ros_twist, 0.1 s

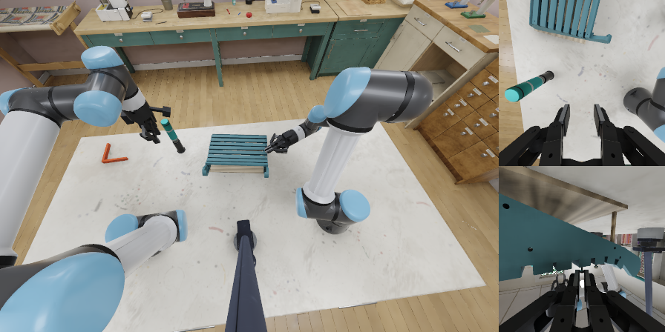R 413 -169 115, -36 92 -16, -93 -36 -3, 6. L 379 300 330, 0 0 -100, -100 -10 0, 36. Camera -94 -7 847, 49 -6 -87, -11 -99 0

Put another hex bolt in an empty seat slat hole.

right_twist: {linear: {x: -0.003, y: 0.000, z: -0.008}, angular: {x: 0.00, y: 0.00, z: 0.00}}
right_gripper: {position: 0.000}
left_twist: {linear: {x: 0.000, y: 0.000, z: 0.000}, angular: {x: 0.00, y: 0.00, z: 0.00}}
left_gripper: {position: 0.036}
